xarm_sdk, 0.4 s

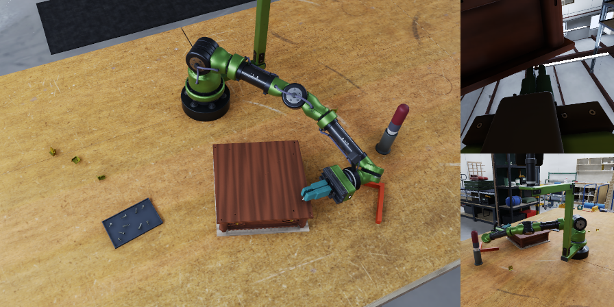R 514 91 118, 0 -99 14, 100 0 2, 6. Camera 943 -341 1097, -53 24 -81, 41 91 1
arm.set_servo_cartesian([514.4, 90.8, 117.5, 8.7, 82.0, -81.2])
arm.set_gripper_position(54)

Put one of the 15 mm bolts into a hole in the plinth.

arm.set_servo_cartesian([515.0, 90.1, 111.2, 8.4, 82.1, -81.5])
arm.set_gripper_position(1)
